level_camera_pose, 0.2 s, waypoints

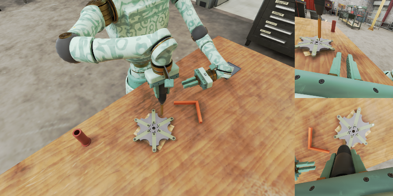R 24 464 387, 1 100 -2, -91 0 -42, 35. L 151 589 538, -96 17 -23, -24 0 97, 15. Base. Camera 712, -6 79 62, 100 7 0
R506616347501600498409500458035 L538647385404517477476500597015 B500500500

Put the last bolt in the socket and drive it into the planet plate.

R503620341501600497409500458025 L538647385404517477476500597014
